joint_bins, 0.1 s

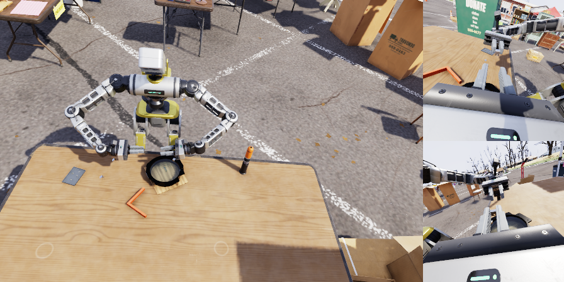R joints 59 51 -78 96 -11 50 -104, 425 -46 207, -6 100 1, 100 6 -1, 13. L joints 55 57 -69 104 -30 42 -85, 428 70 205, 5 -98 -17, -100 -5 1, 25. Torso joints 373. Base. Camera 1431 153 1396, -67 12 -73, 5 99 12

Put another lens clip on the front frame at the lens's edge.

126 123 129 126 129 124 126 0 127 123 129 126 129 128 125 59 128 128 128 128
